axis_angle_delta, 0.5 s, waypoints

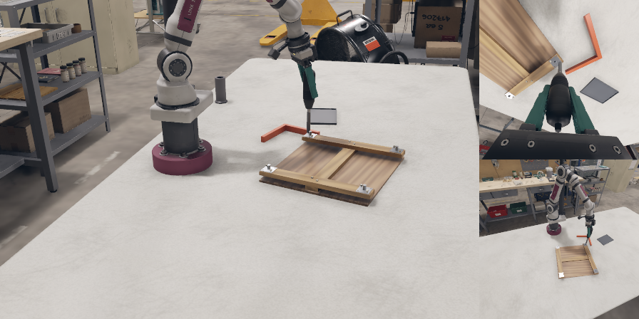R 322 230 923, 22 15 -96, -57 82 0, 36. Camera 624 -1317 1419, -30 86 -41, 95 31 -4

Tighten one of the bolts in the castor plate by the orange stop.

position: 0.0 0.0 -0.3; rotation: -0.45 0.89 -0.02 0.7; gripper: 2.6
